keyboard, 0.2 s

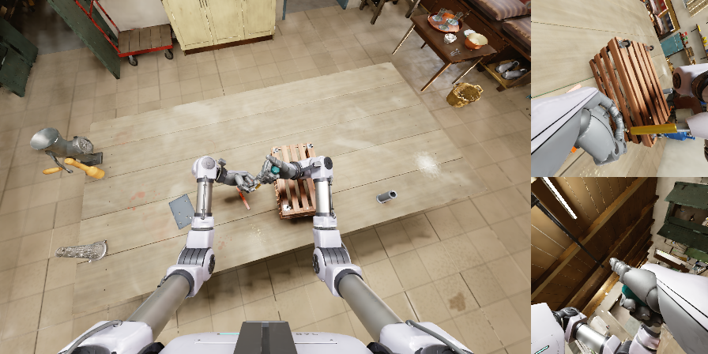R 0 490 166, -44 -34 -83, -75 -37 55, 0, tips 68 94 79, 21 32 69, 5 29 62, -10 28 60, -27 39 71. L -42 700 212, 73 18 -66, -43 -64 -64, 0, tips 16 -40 108, 21 -51 110, 5 -44 67, -12 -41 60, -27 -38 55. Base. Head 0 69. Camera 869, 0 93 36, 100 0 0

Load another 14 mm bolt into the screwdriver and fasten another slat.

L> d1 r2
